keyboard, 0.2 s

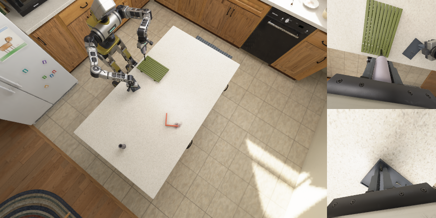R -272 1349 647, -1 100 0, -100 -1 7, 10. L -147 1071 909, -1 100 0, -58 0 -81, 34. Base. Camera 1364, 3 95 30, 100 -4 0

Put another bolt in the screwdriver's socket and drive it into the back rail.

R> x10 L> x10
